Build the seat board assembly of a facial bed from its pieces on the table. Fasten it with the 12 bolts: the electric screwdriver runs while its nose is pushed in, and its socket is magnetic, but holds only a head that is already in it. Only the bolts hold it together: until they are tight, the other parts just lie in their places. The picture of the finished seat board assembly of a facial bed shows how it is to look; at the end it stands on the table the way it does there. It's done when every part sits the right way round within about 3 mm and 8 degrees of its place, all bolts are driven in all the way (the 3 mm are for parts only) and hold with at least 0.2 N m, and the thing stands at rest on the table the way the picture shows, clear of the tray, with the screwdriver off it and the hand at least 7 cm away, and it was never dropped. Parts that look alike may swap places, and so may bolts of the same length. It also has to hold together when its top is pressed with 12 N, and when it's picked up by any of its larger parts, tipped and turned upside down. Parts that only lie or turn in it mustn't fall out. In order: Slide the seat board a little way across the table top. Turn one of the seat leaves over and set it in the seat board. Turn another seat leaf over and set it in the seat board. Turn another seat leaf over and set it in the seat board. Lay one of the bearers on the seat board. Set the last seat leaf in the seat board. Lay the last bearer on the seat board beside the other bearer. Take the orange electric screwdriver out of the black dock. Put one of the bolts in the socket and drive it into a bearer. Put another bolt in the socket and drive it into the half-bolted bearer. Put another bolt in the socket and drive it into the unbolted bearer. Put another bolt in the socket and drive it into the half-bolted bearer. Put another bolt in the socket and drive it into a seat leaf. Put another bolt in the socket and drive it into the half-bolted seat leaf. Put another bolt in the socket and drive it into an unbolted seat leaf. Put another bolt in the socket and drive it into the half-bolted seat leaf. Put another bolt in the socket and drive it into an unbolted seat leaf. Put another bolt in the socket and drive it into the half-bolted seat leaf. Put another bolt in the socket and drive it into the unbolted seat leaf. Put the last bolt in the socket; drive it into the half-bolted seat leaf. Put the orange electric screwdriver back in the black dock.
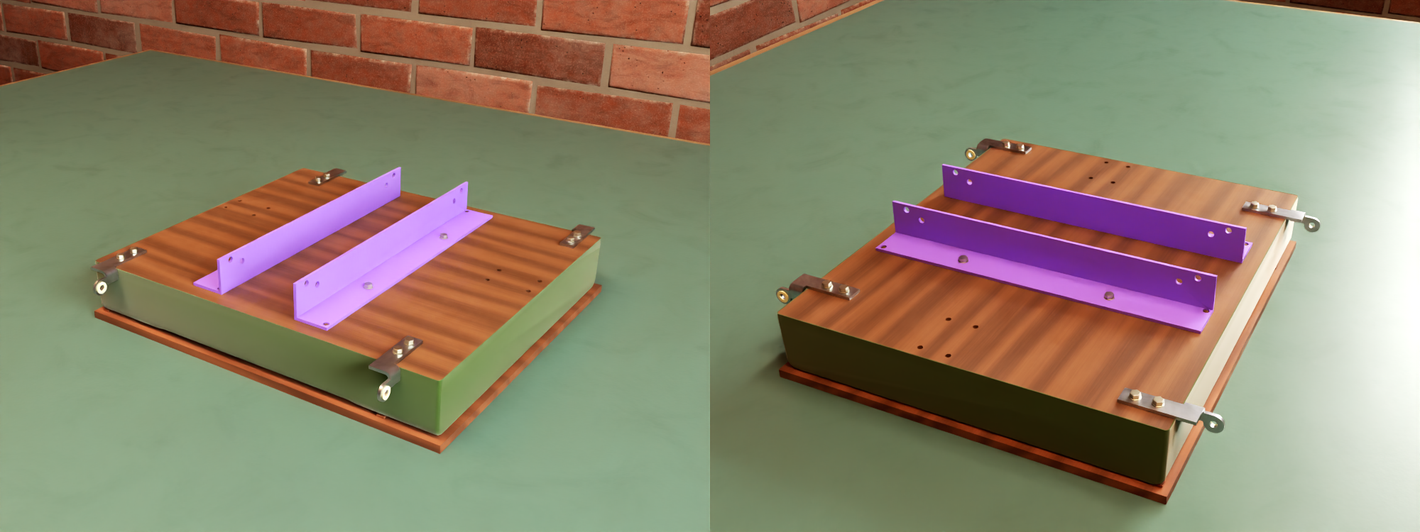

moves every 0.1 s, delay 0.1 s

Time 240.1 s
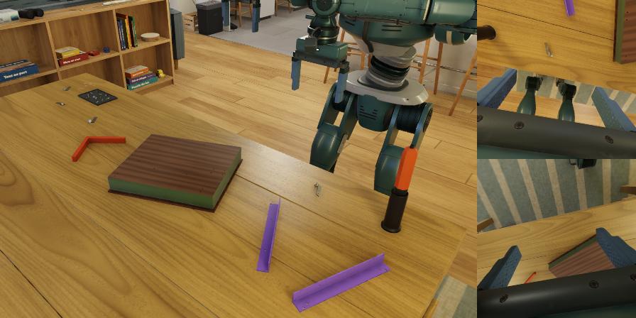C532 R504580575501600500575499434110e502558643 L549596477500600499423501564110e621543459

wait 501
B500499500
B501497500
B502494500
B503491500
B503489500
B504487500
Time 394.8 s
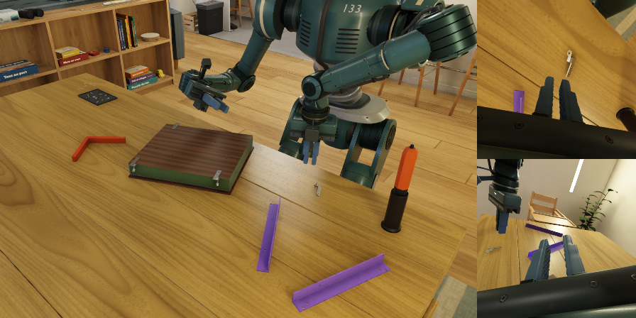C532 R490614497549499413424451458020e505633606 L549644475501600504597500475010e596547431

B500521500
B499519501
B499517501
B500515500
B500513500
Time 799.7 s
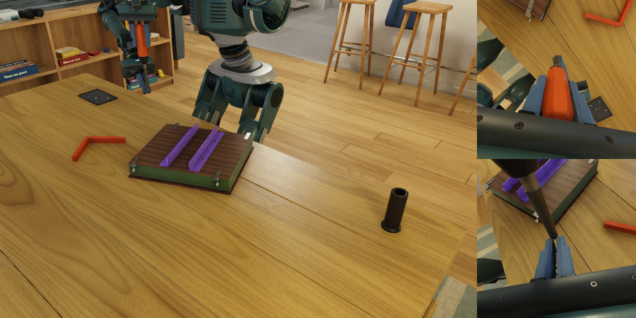C532 R421635575538560430412500452005e370589681 L424594575501600498400501500030e488522541

R499499502 L500492500
R498497504 L501490500
R496494507 L500491500
R495491509 L500493500
R495492508 L500496500
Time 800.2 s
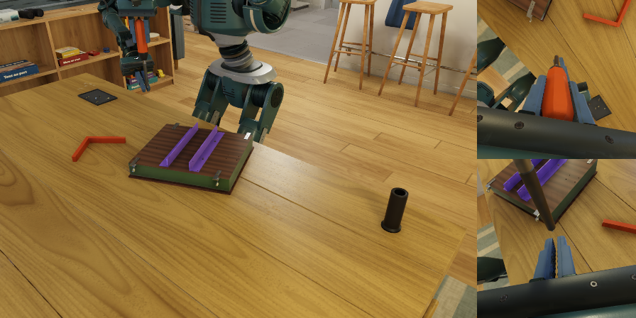C532 R420633578538560430412500452005e369588683 L424591575501600499400501500030e489521541

R497495506
hold
L500499500
hold
hold
hold
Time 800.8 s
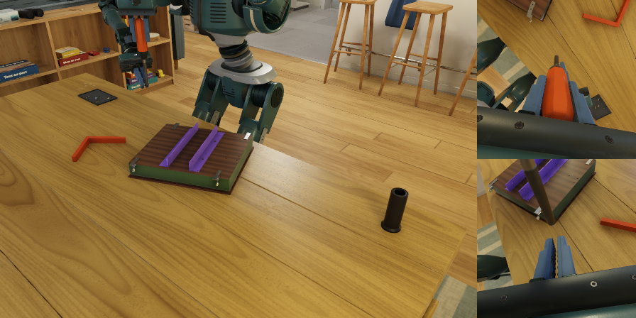C532 R419631580538560430412500452005e370585686 L424590575501600498400501500030e489521541

hold
hold
hold
hold
hold
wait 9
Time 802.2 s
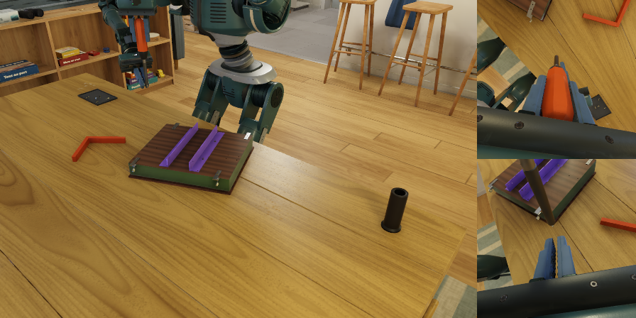C532 R419631580538560430412500452005e370585686 L424590575501600498400501500030e489521541

R496501504500498504500 L500500495
R490504510501495509500 L500501487500501500500e505501496
R480510518502490516500 L502504474500502500500
R471515526502484524500 L503507463500503500500
R465516532503480529500 L504509455500503500500
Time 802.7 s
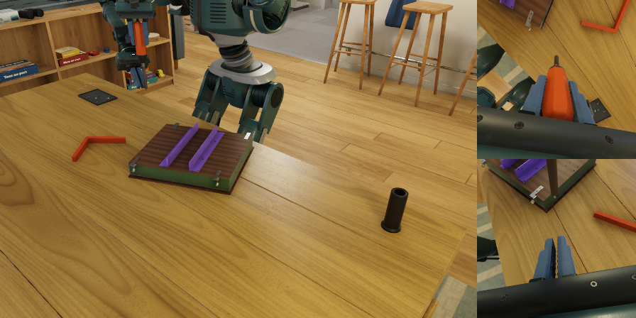C532 R413634585534568435420485442005e370582689 L424592566501600498400501502030e491522539

R463516535505478530500 L503509451500503500500
R462516536506476530500 L503509449500503500500e513512485
R460518536507474529503 L502508449500504500500
R460518537509472527500 L502508451500504500500
R461516536511472525500 L502508452499503500500
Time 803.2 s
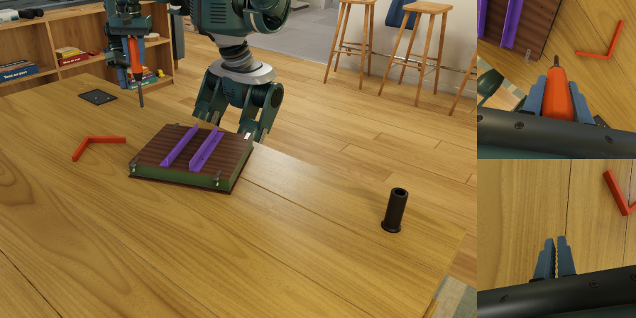C532 R392642604515588455469461413007e373574700 L425597539500600499400501509030e498529529

R461516537512471524500 L502509451499503500500
R461518537513470522500 L501508451500504500500
R462517537515470520500 L501509451500504500500
R464514535515472517500 L501509452499503500500
R471511528513478513500 L502509453499503500500
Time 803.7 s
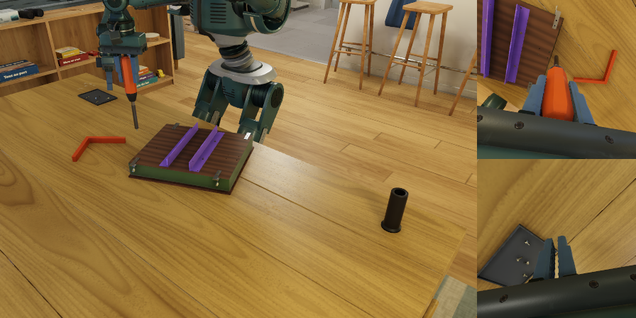C532 R372652624494598481534484407007e376572706 L426602512501600499401501516030e500539524

R480508518509485509500 L503509456500503501500
R490504509505491505500 L503511463500503501500
R497501503 L502513475499502500500
L501512487
R500500500 L500509496
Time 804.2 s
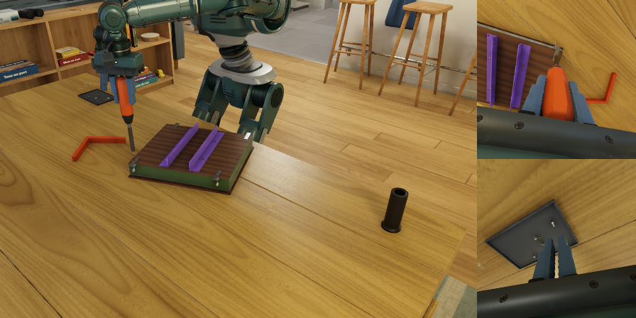C532 R365655631486599491553499415007e376571707 L428609493500600498402501520030e496547523

L500505500e499499501
hold
hold
hold
hold
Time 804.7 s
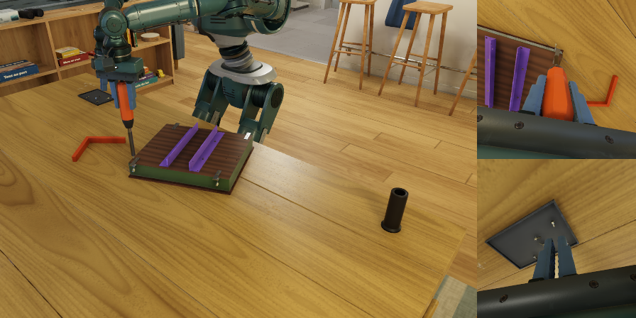C532 R365655631486599491552499415007e376572707 L427611492500600498402501520030e496548523

hold
hold
hold
hold
hold
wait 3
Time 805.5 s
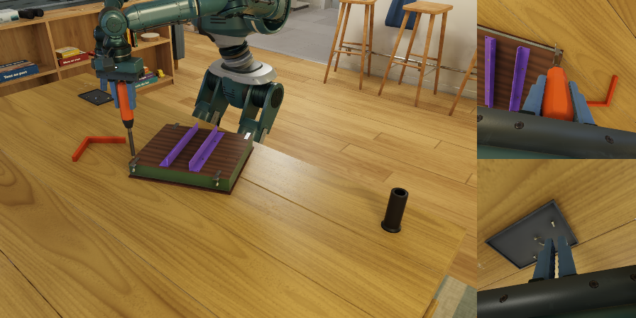C532 R365655631486599490552499415007e376572707 L427611492500600498402500520030e496548523

hold
hold
hold
hold
hold
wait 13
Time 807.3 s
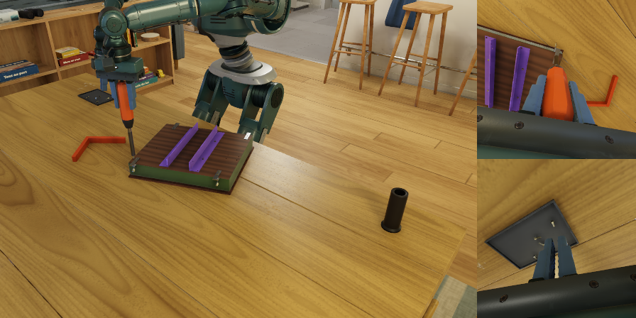C532 R365655631486599490552499415007e376572707 L427611492500600498402500520030e496548523

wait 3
L500500500
L500501501
L500503503
L501505503
L501506503
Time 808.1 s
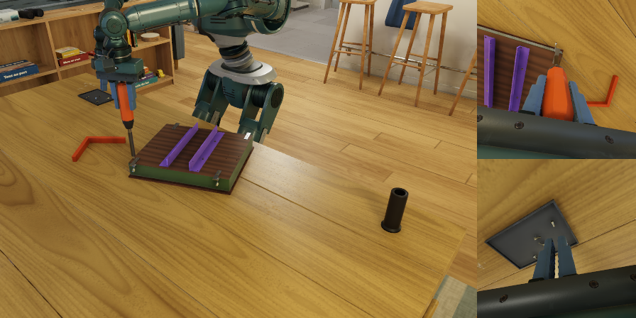C532 R365655631486599490552499415007e376572707 L427612493500600498402500520030e496548523

L500505502
L499503501
L500501500
L500500500
hold
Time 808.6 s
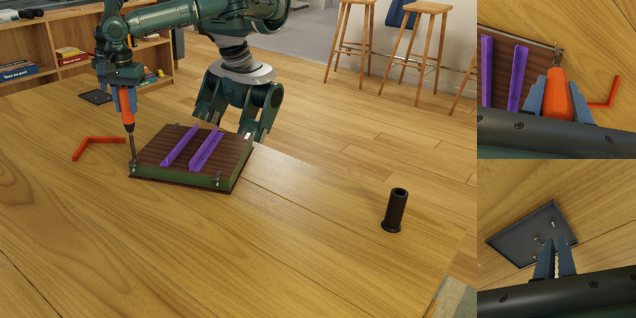C532 R365655631486599490552499415007e376572707 L427615494500600498402501520030e496550522

hold
hold
hold
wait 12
L501500500
L501501500
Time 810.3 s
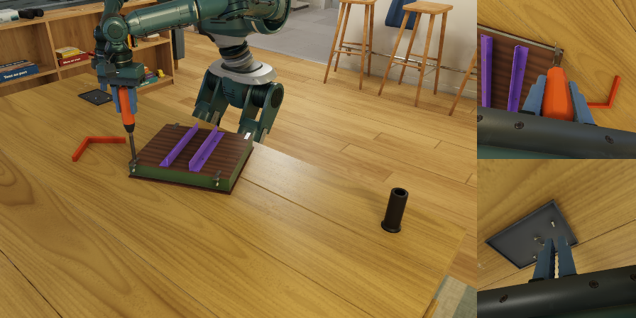C532 R365655631486599490552499415007e376572707 L427615494500600498402500520030e496550522

L501502500
L500501500
L500500500
L500500500
L500501500
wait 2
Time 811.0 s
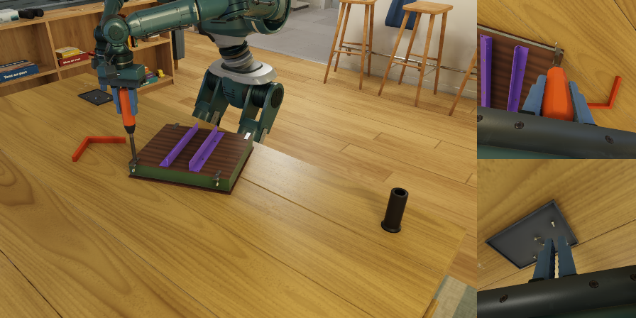C532 R365655631486599490552499415007e376572707 L428616494500600498402500520030e496550522

hold
hold
hold
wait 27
R500501500501500499500
R500504500502501498500 L500502500
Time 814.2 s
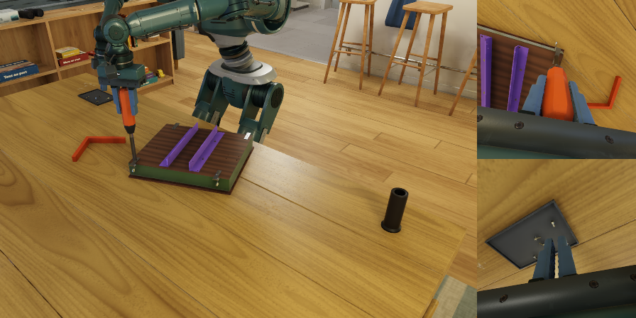C532 R365655631486599490552499415007e376572707 L428616494500600498402500520030e496550522

R500508501502502496500 L500503500
R500514502504503492500e494502489 L500505500
R500517501505503491500 L500506500
R499516500505503493500
R499514501504502495500 L500505500
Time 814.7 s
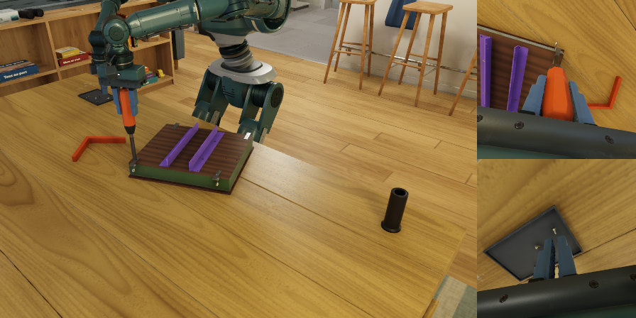C532 R365660632496600496549499413007e374573702 L428617494500600498402500520030e496550522

R499510500
R500507500500500499500 L500505500
R500504500
R500502500
hold
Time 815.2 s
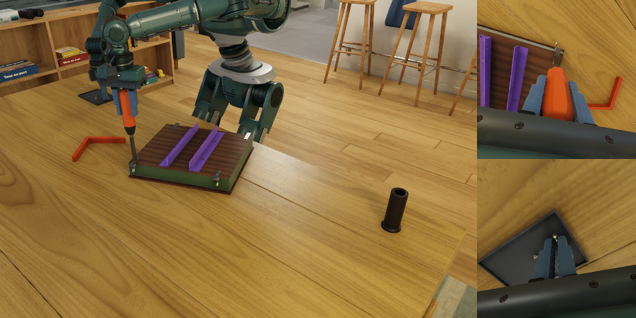C532 R365665632501600500547499412007e373576699 L428617494500600498402500520030e496550522

R500500499500500500497 L500505500
R500500499
hold
R500500500500500500497
hold
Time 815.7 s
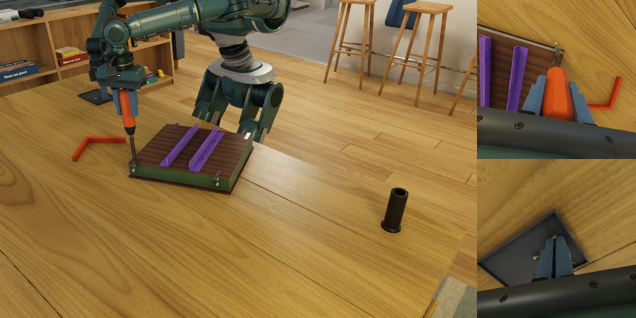C532 R365665632501600499547499412002e373576699 L428617494500600498402500520030e496550522

hold
hold
hold
L500505500
hold
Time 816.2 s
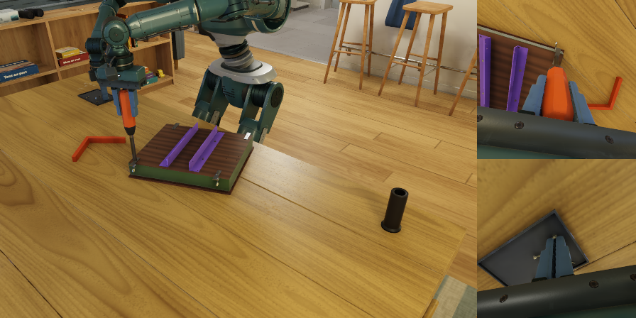C532 R365665632501600499547499412002e373576699 L428617494500600498402500520030e496550522

hold
R499497499
R500492498500501500500 L500505500
R505487495498504498500
R512484491494508496500
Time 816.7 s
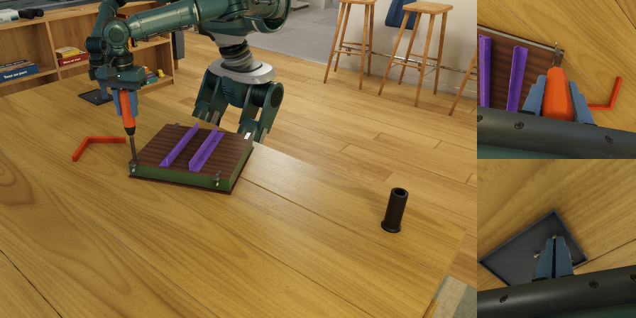C532 R365664632501600499547499412002e373575700 L428617494500600498402500520030e496550522

R522484485489515492500
R530485479486522487500
R535484474484525484500
R537484472484526482500
R538484473485525479500
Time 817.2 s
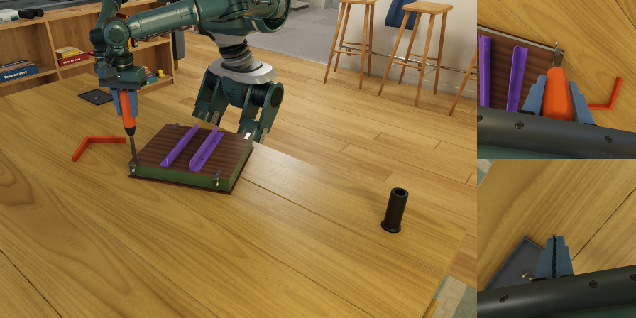C532 R377655623515596476515474405002e376572705 L428618494500600498402500520030e496550522

R537483474486524477500
R537484474487523476500
R538484475488522474500
R539482475488521472500
R539481475489519471500
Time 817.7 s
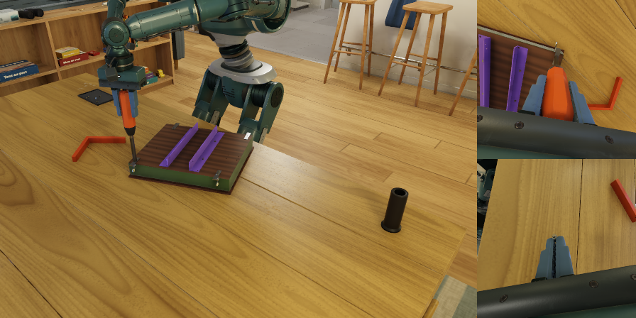C532 R397646609534574442457458420002e377572708 L428618494500600498402500520030e496550522

R535482478491515472500
R531484480492512473500
R528485480493510474500
R527485481494509475500
R524486483495508477500
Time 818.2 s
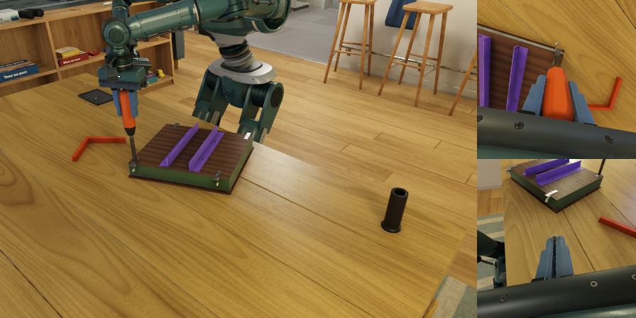C532 R415636597545542421420479443002e377578705 L428618494500600498402500519030e496550522

R519490487496506481500
R513493492497503487500
R506496496499501494500
hold
hold
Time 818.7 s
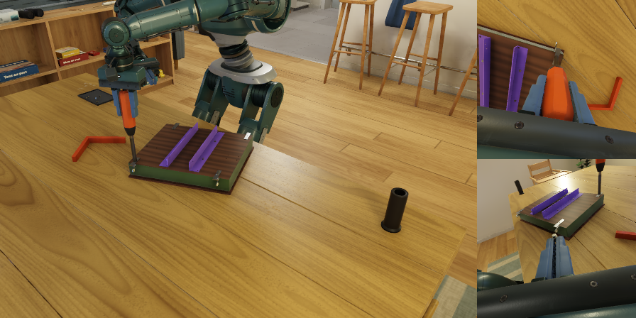C532 R424632591547523415412501452002e380590705 L428618494500600498402500520030e496550522

hold
hold
hold
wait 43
R501501498 L500503500
R503502496 L500501499
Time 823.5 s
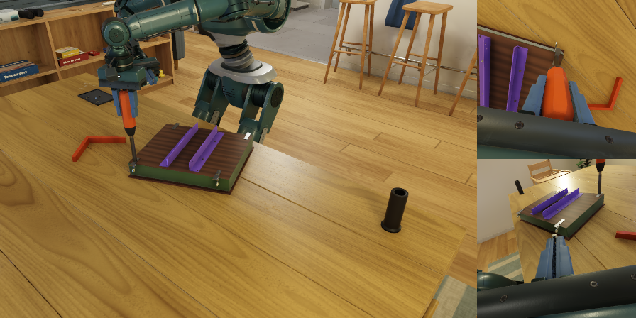C532 R424632591547523415412501452002e380590705 L428618494500600498402500520030e496550522

R504502492 L500498499
R506503488 L500495500
R508504486 L500490502500501500500
R508504486 L500482506500503500500
R507503489 L500478517500507500500
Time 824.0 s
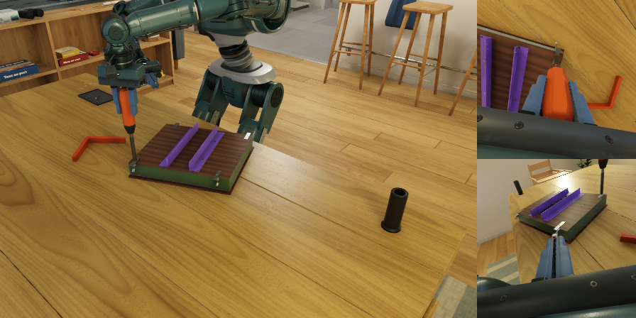C532 R427633585547523415413501452002e378594700 L428615494500600498402500521030e496550522

R505502493 L500481528500512500500
R502501496 L501484538500517500500
L502486545500520500500
L502486547500521500500
L501485547501521500500
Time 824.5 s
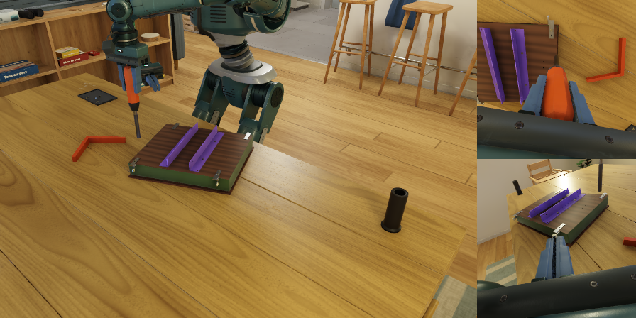C532 R429634582547523415412501452002e377596695 L428606513499600498412501548030e502542522

L500485546501520499500e501487506
L500486546500521499500
L500487547500521500500
L500486547501521500500
L500486548501521500500e491489509
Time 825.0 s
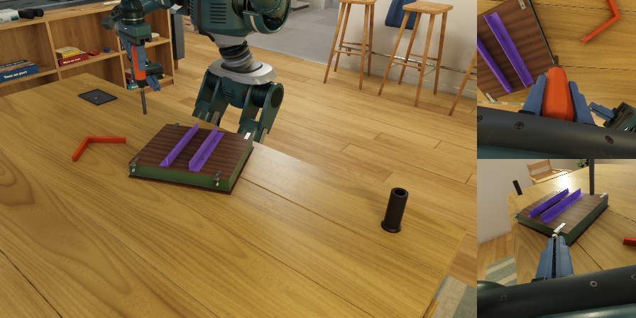C532 R429634583547523415413501452002e377597695 L429599538499600498438501578030e502535524

L499487549500521500500
L499487549500521500500
L501487548501520500500
L501486548501520500500e485489514
L500486547500520500500
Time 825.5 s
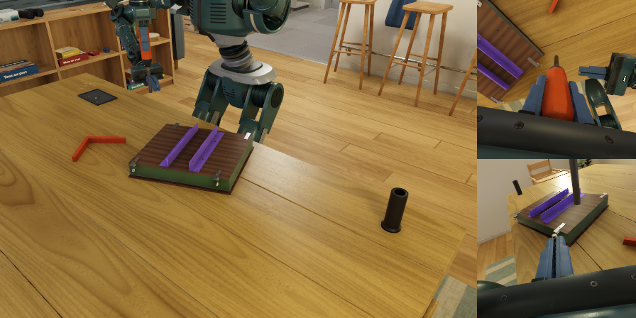C532 R429634582547523415412501452002e377597695 L429592564498600499473500596030e496530530

L499489542500519500500
L500494533500515500500
L501498521500510500500
R501500500 L501501511
L500501504501501500500
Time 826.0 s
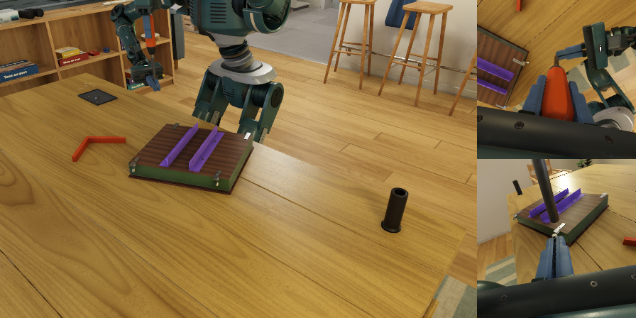C532 R429634583547523415412501452002e377597695 L429588582498600499501501600030e488527537

hold
hold
hold
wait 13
L501501500
L501503500
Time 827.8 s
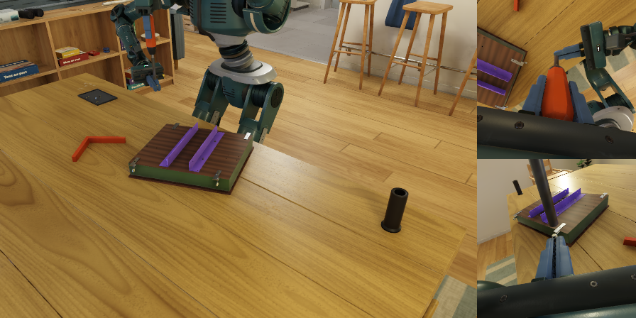C532 R429634582547523415412501452002e377597695 L429589583498600500501500600030e488527537

L502505499
L504507498
L504507498
L502506500
L501505501500498500500
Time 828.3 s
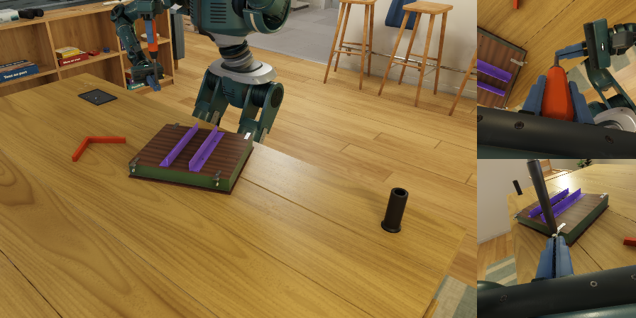C532 R429634582547523415412501452002e377597695 L430592582498600500501500600030e488529536

L501503500500496500500
L500501500500493500500e502496502
L500500500500489500500
L500500500500486500500
L500500500500485500500
